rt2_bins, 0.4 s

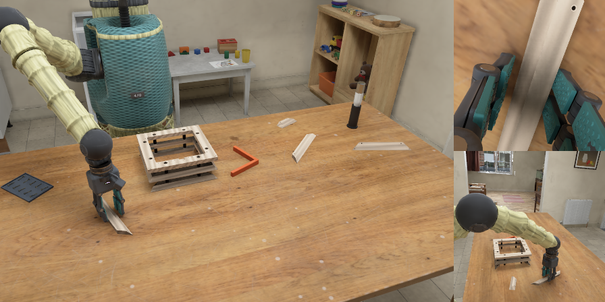R 853 -184 24, 5 1 -100, 33 -94 0, 41. Base. Camera 1810 -151 816, -79 28 -54, 33 94 1

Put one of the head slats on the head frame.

0 136 130 131 138 101 127 169 128 128 128
